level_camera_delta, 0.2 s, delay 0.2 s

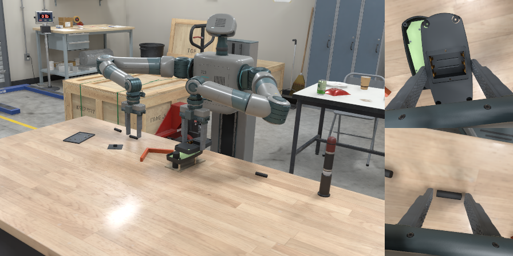R -282 704 2022, 0 100 0, 82 0 -58, 64. L 25 616 1655, 0 100 -1, 77 0 -64, 89. Camera 730, 1 31 95, 100 -3 0

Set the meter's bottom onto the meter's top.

R500502500500500500500 L461524541500500500491
